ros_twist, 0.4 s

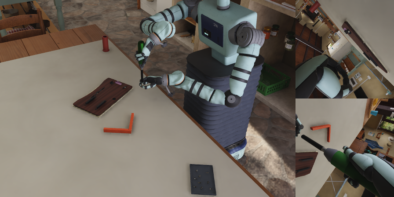R 594 7 283, 63 -60 -50, 60 78 -19, 0, tips 54 81 66, 18 36 78, 5 24 62. L 570 30 112, 98 19 -7, -20 98 -5, 0, tips 15 -33 90, 16 -43 91, 6 -37 59. Base. Camera 1173 1195 1003, -39 -70 -59, -88 48 0

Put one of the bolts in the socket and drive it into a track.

right_twist: {linear: {x: 0.000, y: -0.006, z: -0.007}, angular: {x: -0.01, y: -0.01, z: -0.04}}
right_gripper: {position: 0.000}
right_thumb: {thumb_x: 0.000, thumb_y: 0.000, thumb_z: 0.000}
right_index: {index_x: 0.000, index_y: 0.000, index_z: 0.000}
right_middle: {middle_x: 0.000, middle_y: 0.000, middle_z: 0.000}
left_twist: {linear: {x: 0.000, y: 0.000, z: 0.000}, angular: {x: 0.00, y: 0.00, z: 0.00}}
left_gripper: {position: 0.000}
left_thumb: {thumb_x: 0.000, thumb_y: 0.000, thumb_z: 0.000}
left_index: {index_x: 0.000, index_y: 0.000, index_z: 0.000}
left_middle: {middle_x: 0.000, middle_y: 0.000, middle_z: 0.000}
cmd_vel: {linear: {x: 0.000, y: 0.000}, angular: {z: 0.000}}
